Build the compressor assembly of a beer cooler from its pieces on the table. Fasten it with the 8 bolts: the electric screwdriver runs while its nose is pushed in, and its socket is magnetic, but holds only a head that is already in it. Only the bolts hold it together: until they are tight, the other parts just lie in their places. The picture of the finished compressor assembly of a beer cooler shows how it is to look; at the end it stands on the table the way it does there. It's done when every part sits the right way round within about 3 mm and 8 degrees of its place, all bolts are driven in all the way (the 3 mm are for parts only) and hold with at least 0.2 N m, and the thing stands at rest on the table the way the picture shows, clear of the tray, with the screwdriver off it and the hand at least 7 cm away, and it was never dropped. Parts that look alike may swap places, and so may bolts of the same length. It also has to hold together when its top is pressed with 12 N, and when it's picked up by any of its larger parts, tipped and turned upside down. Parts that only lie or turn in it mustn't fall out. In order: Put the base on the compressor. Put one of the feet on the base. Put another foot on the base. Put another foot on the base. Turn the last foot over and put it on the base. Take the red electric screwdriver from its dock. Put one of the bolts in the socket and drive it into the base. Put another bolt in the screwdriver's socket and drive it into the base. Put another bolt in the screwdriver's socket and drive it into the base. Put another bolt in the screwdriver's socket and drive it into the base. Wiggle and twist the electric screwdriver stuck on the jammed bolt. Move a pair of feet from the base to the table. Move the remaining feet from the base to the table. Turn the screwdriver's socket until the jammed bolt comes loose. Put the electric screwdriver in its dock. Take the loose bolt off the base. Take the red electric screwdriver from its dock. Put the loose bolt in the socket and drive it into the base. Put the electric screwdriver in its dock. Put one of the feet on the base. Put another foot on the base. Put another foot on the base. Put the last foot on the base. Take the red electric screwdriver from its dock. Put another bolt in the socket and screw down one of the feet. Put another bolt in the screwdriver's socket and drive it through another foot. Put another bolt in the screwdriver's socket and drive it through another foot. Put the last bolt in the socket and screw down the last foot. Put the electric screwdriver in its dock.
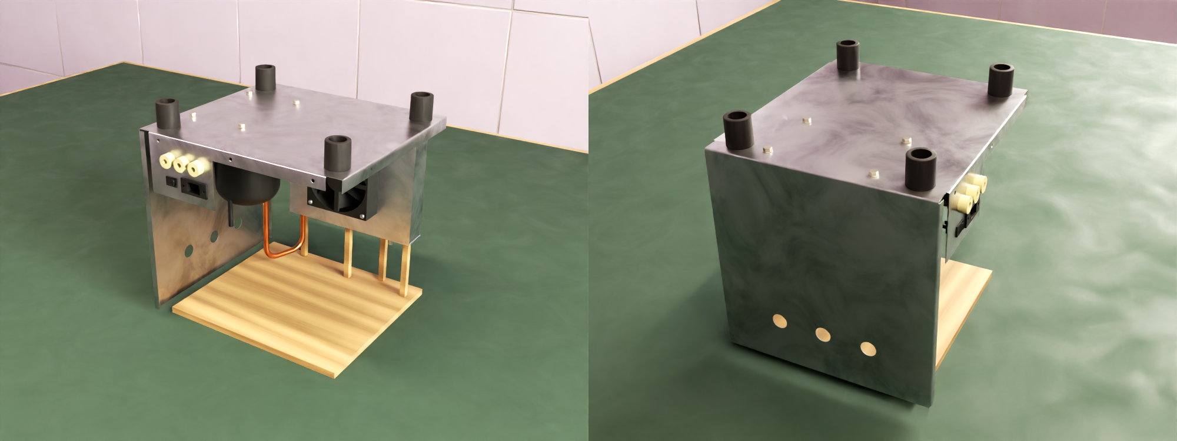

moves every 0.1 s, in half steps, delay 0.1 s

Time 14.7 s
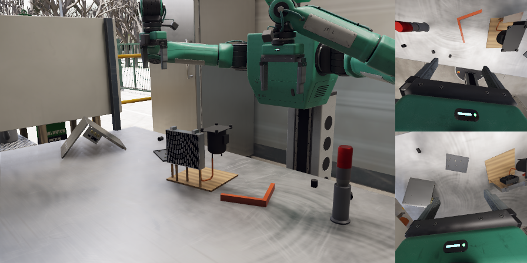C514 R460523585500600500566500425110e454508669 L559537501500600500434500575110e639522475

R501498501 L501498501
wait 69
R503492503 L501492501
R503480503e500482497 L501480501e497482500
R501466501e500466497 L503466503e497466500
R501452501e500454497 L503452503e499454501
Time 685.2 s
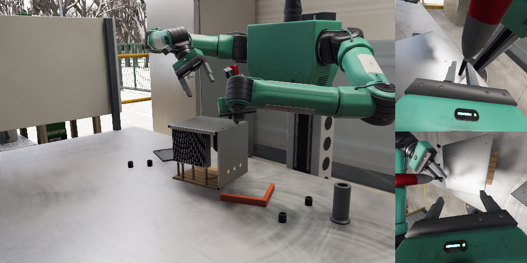C514 R503540560538581456422554532090e454497673 L530560534510546588599490494024e618543483

hold
L501498501500502500500
L501498501500500500476
hold
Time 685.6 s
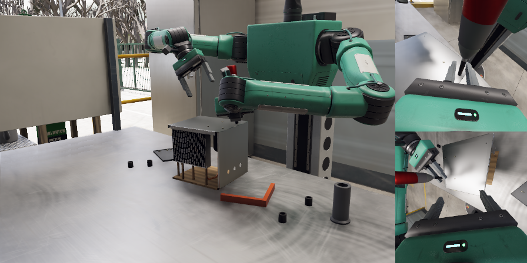C514 R503540560538581456422554532090e454497673 L530560534514546588599490490022e616543484

L501498501500500500500
hold
hold
hold
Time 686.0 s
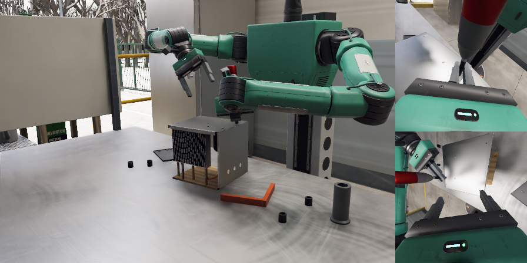C514 R503540560538581456422554532090e454497673 L531560534514546588599490489010e616543484

hold
L499500501500488500500
L497500500499474501500
L497500500499466501500
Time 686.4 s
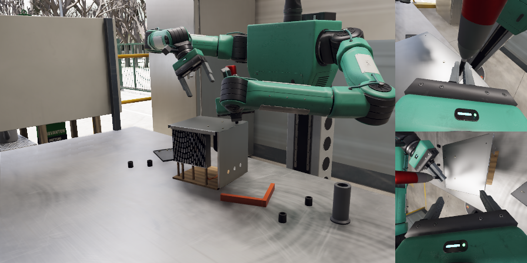C514 R503540560538581456422554532090e454497673 L530560534506546589600490498010e620543483

L496500498500464500500
L494498500500464500500
L496498498500462500500
L496498498500464500500
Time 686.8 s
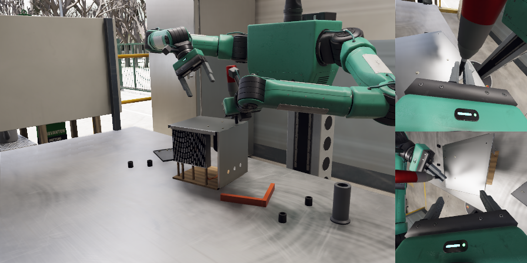C514 R503540560538581456422554532090e454497673 L529560534482546587596490525010e632543482

L494498500500464500500
L494498500500464500500
L496498498500464500500
L496500498500464500500
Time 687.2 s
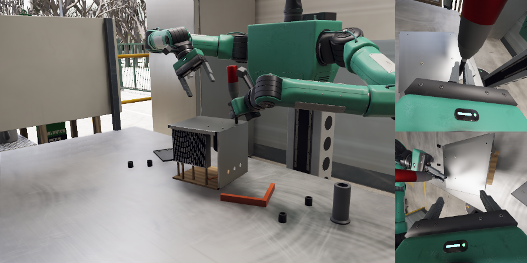C514 R503540560538581456422554532090e454497673 L529560534460546580586490549010e643542481

L496500498499462499500
L496500498497462500500
L496500498500464500500
L496500496501464499500
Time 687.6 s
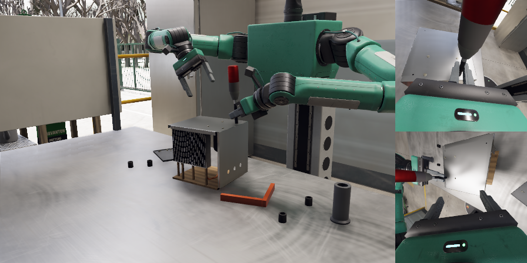C514 R503540560538581456422554532090e454497673 L528560533437546563567490574010e652539481

L497500497500466500500
L499500499500476500500
hold
hold
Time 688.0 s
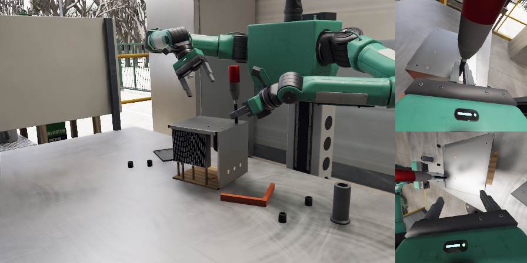C514 R503540560538581456422554532090e454497673 L527560533429545554556490582010e657536481

hold
hold
hold
hold
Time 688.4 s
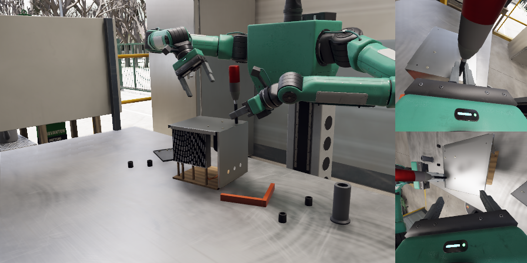C514 R503540560538581456422554532090e454497673 L527560533429545554556490582010e657536481

hold
hold
hold
hold
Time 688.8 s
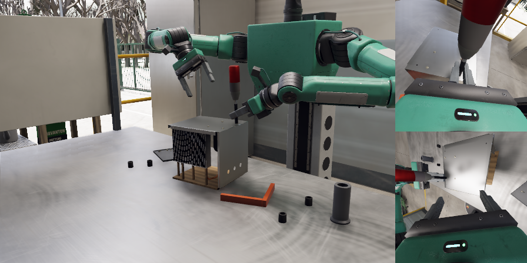C514 R503540560538581456422554532090e454497673 L527560533429545554556490582010e657536481

hold
hold
hold
hold
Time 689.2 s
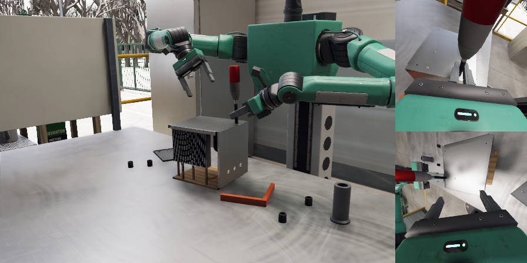C514 R503540560538581456422554532090e454497673 L527560533429545554556490582010e657536481

hold
hold
hold
hold
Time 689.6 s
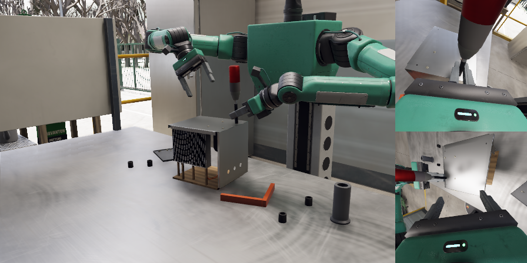C514 R503540560538581456422554532090e454497673 L527560533429545554556489582010e657536481

hold
hold
L500500500499500499514
hold
